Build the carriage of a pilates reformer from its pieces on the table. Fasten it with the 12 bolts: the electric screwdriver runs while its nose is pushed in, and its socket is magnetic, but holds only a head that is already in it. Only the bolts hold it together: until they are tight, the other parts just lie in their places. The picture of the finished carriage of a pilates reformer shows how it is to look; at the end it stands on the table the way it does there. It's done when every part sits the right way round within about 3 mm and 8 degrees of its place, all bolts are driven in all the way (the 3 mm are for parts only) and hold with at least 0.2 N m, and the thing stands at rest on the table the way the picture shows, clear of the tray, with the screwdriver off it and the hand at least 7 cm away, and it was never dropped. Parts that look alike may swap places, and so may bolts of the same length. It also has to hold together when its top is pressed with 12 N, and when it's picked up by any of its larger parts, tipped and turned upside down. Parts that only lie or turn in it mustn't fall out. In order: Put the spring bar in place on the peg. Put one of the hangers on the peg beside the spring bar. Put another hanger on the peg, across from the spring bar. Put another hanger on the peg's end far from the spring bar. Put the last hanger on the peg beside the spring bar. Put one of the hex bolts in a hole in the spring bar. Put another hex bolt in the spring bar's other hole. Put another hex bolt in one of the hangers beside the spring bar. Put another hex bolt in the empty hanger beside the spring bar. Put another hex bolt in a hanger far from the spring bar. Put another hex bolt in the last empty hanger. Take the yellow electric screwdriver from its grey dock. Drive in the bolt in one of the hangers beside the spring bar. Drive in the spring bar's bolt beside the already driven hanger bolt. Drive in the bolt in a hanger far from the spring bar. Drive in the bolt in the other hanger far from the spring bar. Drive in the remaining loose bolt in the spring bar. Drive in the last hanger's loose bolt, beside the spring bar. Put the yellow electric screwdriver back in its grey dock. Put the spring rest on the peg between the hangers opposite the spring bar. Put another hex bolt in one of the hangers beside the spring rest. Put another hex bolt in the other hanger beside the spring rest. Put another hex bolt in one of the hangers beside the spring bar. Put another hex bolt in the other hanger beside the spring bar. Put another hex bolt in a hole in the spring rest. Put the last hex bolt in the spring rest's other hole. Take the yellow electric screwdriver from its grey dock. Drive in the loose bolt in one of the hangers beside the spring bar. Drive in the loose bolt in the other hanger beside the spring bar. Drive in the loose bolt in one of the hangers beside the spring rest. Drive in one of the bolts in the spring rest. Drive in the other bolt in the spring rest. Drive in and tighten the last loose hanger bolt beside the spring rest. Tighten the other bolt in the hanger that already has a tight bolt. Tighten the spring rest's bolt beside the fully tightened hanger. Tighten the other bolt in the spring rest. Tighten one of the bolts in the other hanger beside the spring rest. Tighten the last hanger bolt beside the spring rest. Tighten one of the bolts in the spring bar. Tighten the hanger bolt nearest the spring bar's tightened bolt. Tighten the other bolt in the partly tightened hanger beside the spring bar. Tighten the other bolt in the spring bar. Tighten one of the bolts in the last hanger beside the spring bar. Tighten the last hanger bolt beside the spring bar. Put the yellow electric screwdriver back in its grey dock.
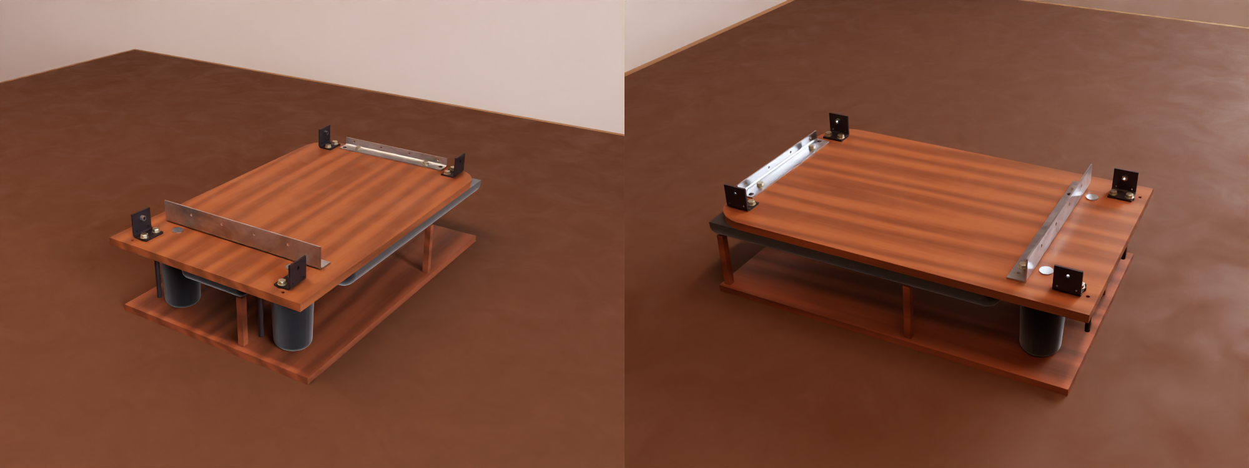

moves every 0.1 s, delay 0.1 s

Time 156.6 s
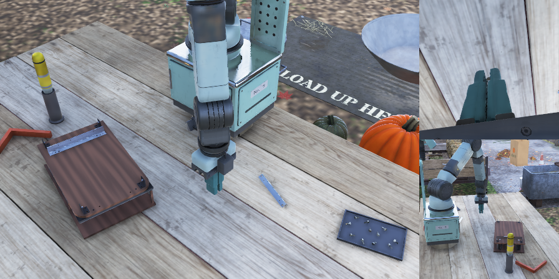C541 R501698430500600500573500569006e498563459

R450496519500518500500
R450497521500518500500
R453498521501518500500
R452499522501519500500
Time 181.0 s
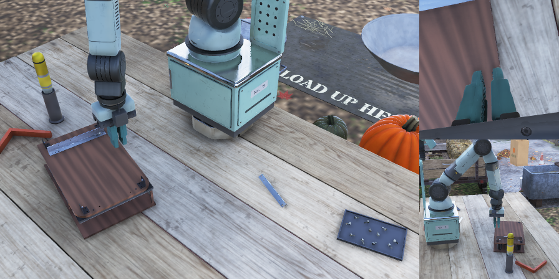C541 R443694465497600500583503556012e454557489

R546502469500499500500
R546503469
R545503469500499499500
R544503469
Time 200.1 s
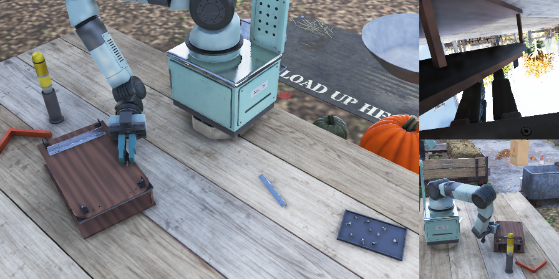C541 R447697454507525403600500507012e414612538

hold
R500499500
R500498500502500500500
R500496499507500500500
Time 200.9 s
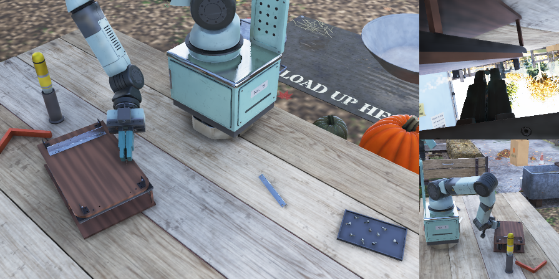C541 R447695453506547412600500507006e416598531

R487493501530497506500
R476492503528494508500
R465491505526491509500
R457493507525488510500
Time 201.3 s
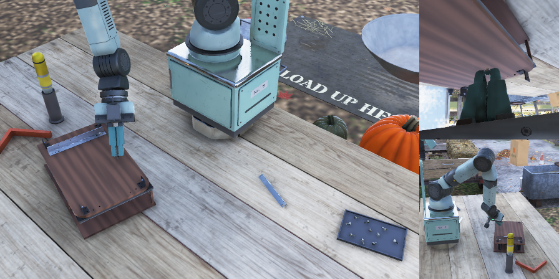C541 R440692454505578438599505514006e430571515

R454495508524488510500e491506537
R452496509523487509500e481521538
R452497511523486507500
R455500511524485505500
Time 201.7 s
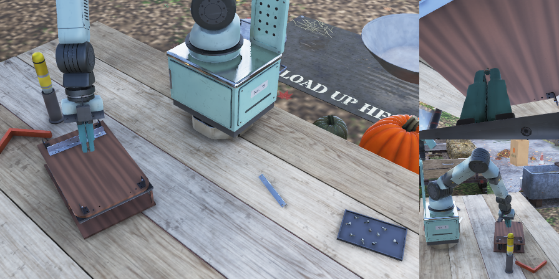C541 R421690457502595468593509534006e430570526

R455503510523486505500
R459504507519488503500
R470504506513492502500
R483503504508495501500
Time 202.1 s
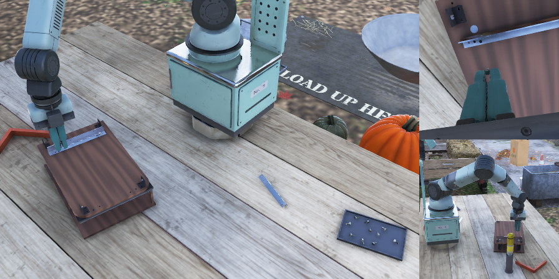C541 R404691460501600496585501552006e424579523

R492502502
hold
hold
hold
hold
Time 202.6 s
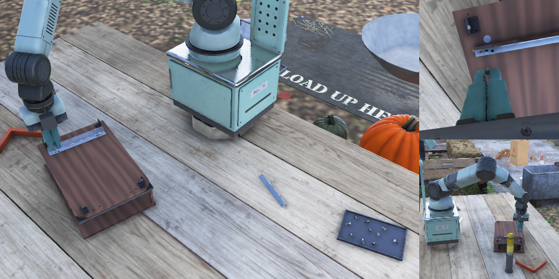C541 R401691461500600501584499555006e423581520

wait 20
R500503501
R499507503
R498512505
R497515506
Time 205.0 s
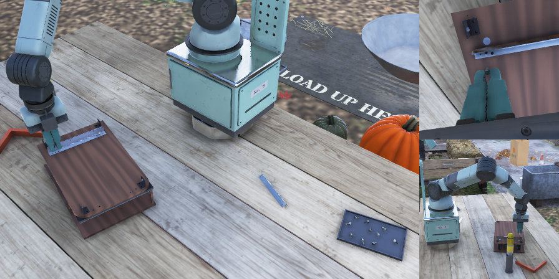C541 R400693462500600501584499555006e423582520

R497514505
R497510504
R498506503
R499504502
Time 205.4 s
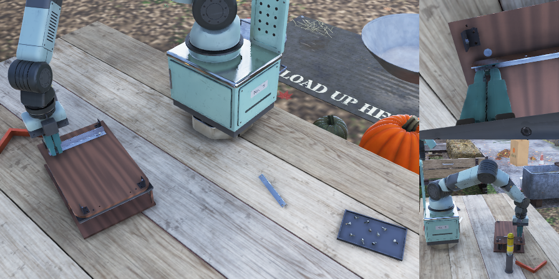C541 R399698464500600501584499555006e422585520

hold
hold
R500501500
R500502500
hold
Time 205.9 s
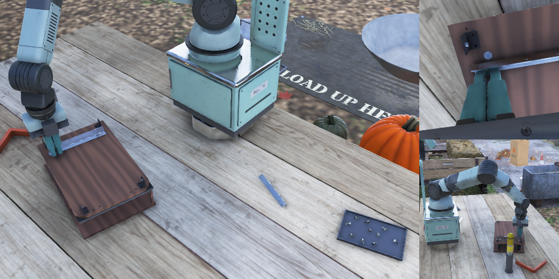C541 R399699464500600501584499555006e421585520

R500501500
hold
hold
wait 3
Re511483477
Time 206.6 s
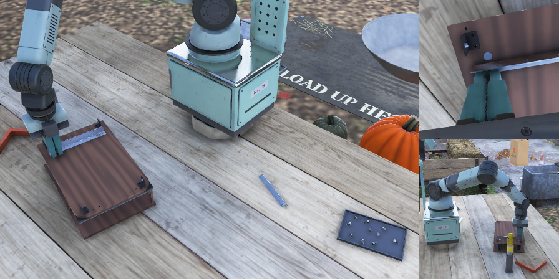C541 R399700464500600501584499555006e421586520

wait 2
R500500500
hold
R500501500
R500502500
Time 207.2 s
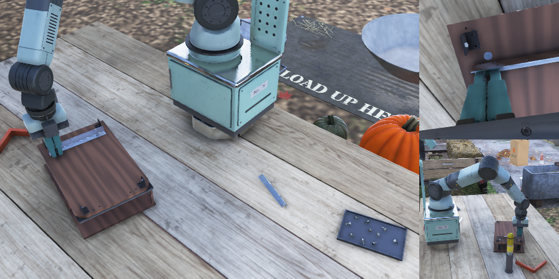C541 R399700464500600501584499555006e424581514

R500502500
hold
R500501499
hold
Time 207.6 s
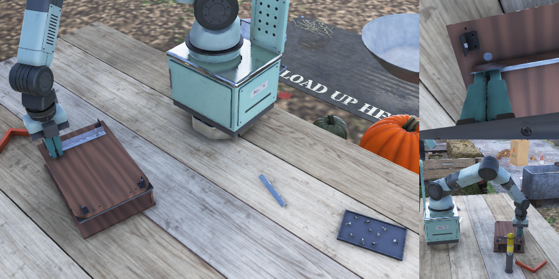C541 R399700464500600501584499555006e424582514

R501501500
hold
R500500500
R500501500
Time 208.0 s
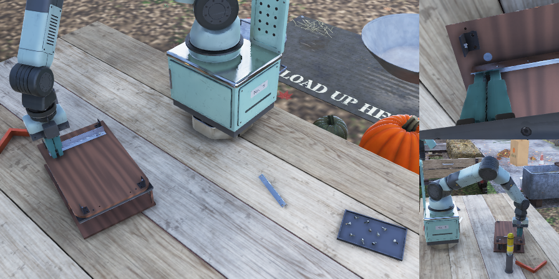C541 R399700464500600501584500555006e424582514

hold
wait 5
Re507492485
hold
hold
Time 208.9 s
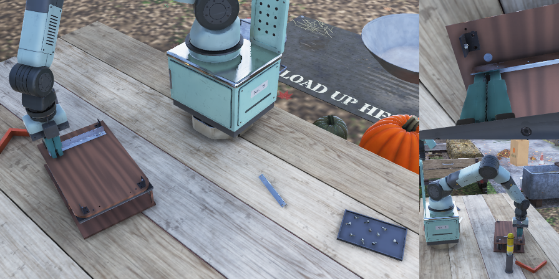C541 R399701464500600501583499555006e425581512

hold
R500501500500500500515
R500501500500500500510
hold
hold
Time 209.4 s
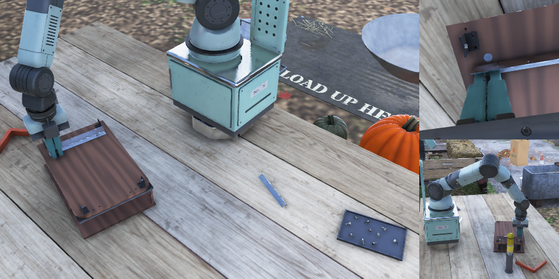C541 R399701464500600501583500555006e426580510

R500500500
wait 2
R500498499
R501495498
R503491495
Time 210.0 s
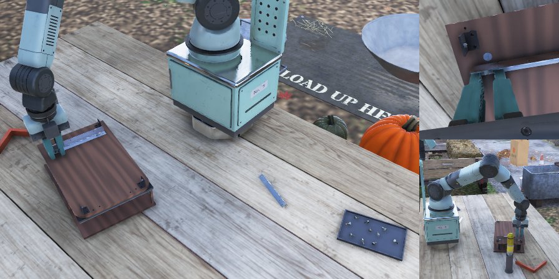C541 R399700464500600501584499555016e426580510

R504489494
R504490494
R503493496
R502496497
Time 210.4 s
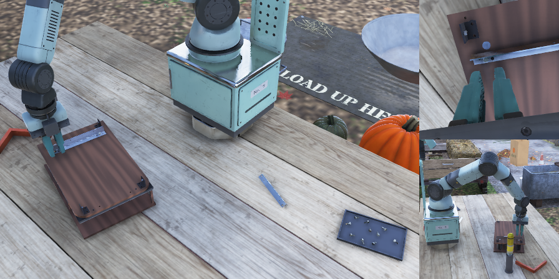C541 R401696462500600501584500555016e427577509

hold
hold
hold
Re506495491
hold
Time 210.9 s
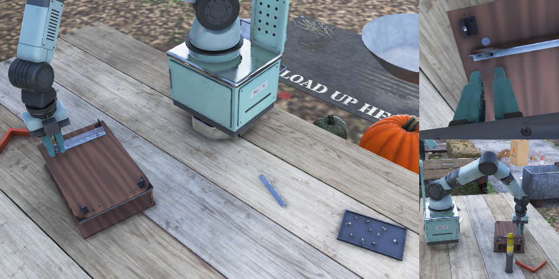C541 R401696461500600501584499555016e428577509

hold
hold
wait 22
R500497499
R502495496
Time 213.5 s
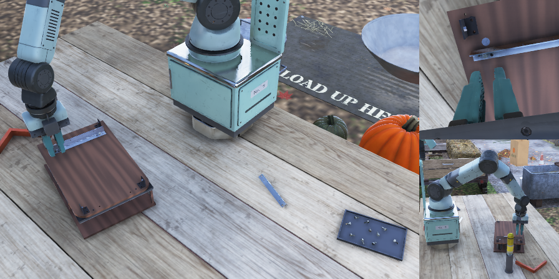C541 R401696461500600501584500555016e429575507

R510494488
R519495479500499500500
R529496470
R536499465500499500497
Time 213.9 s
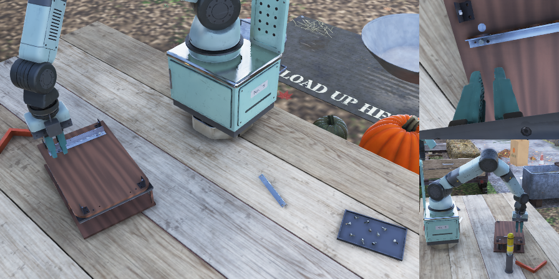C541 R405694456500600501583500555016e431574504

R540501463500498500500
R540502464
R540501465500498500500
R542501466
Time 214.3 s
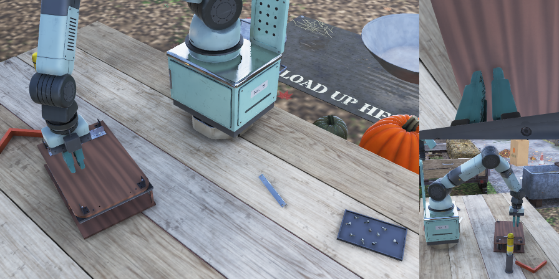C541 R420694442500600501582500557013e438572492

R544501468499499500500
R547502469499499500500
R548502471500498500500
R547502473
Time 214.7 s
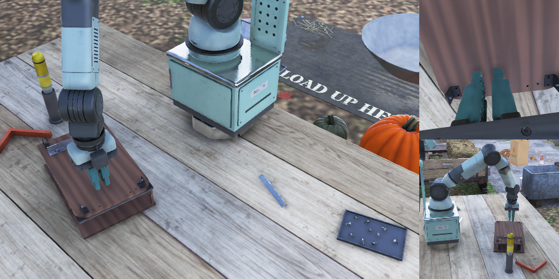C541 R438694429499600500581500559013e446572480

R548502474500498499500
R547502476
R548503477500498500500
R548504478
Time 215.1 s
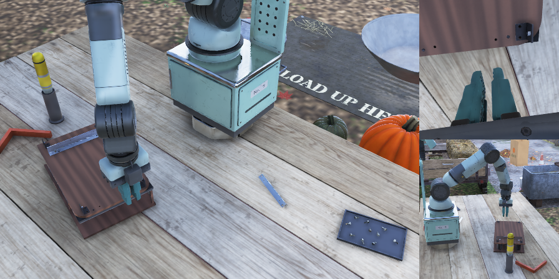C541 R458695418500600501580500560013e456572469

R548503478500498500500
R548503478e523507481
R548503479
R550505480500499500500
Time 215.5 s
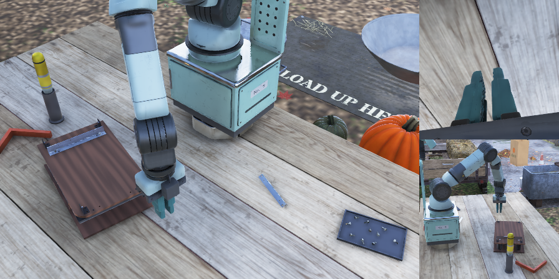C541 R477696409499600501578500562013e467574460

R553505480499498500500
R553506483
R554504485500498499500
R554504486
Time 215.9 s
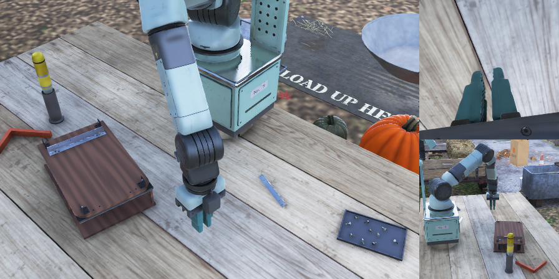C541 R498698401499600501577500564013e480578452

R555504487500498500500
R553505488
R553505489500498500500
R553506491
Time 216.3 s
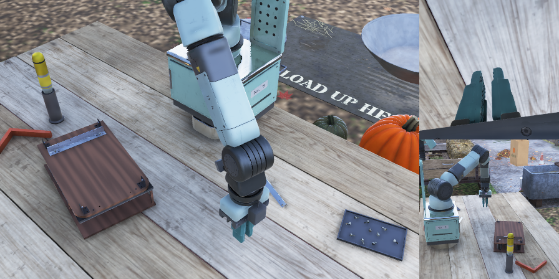C541 R521700396499600501576500565013e494583446

R554507493
R554507494499498500500
R554506496
R557506499500498500500
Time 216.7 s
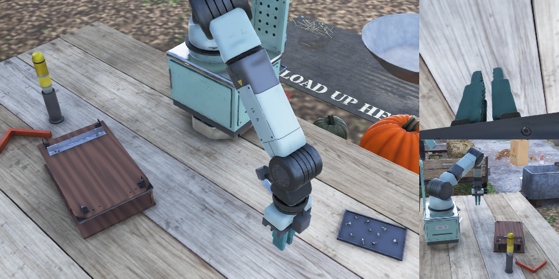C541 R542703393499600501574500567013e508589443

R556506500
R556507502500499499500
R556508504499498499500
R555508505499498500500
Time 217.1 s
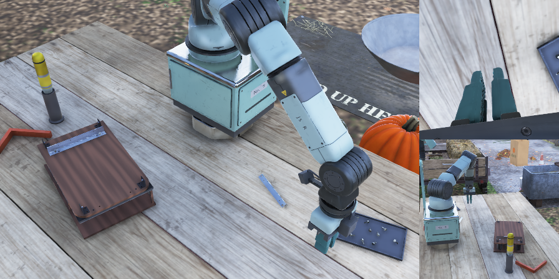C541 R565705393499600501573500568013e523597442

R554508507
R552508508500499500500
R552507511500498499500
R552507514
